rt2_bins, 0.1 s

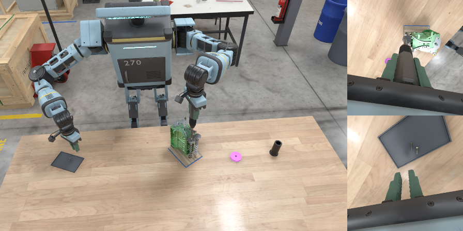R 466 -377 78, 10 5 -99, -64 -76 -10, 16. L 563 227 385, 0 0 -100, -94 -34 0, 31. Base. Camera 1338 77 1191, -69 6 -72, 9 100 0

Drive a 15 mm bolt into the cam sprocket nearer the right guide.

0 128 122 125 126 131 120 219 128 128 128 128 128 128 255 128 128 128
